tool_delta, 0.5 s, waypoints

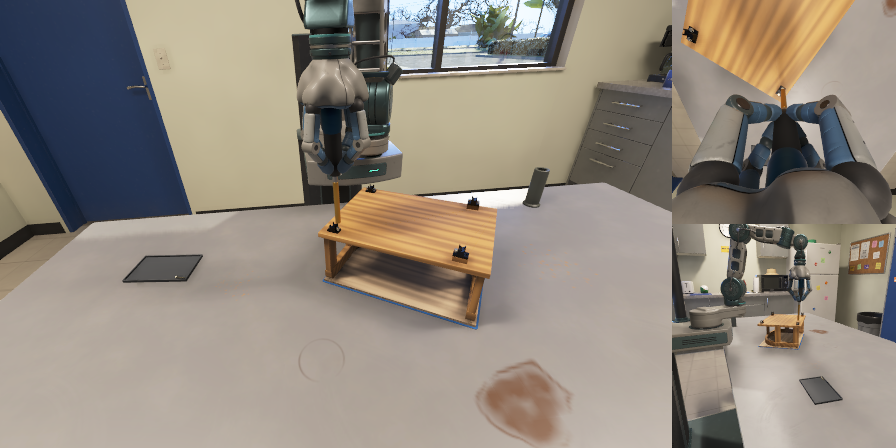R -9 173 505, 0 100 0, -61 0 -79, 16, tips 0 -17 154, 17 0 155, 0 18 155, -17 0 155. Base. Camera 448, -2 51 86, 100 4 0

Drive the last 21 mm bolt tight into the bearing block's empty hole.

R496502493500500501485t500518490i471500480m501467474r531499478 B500500500
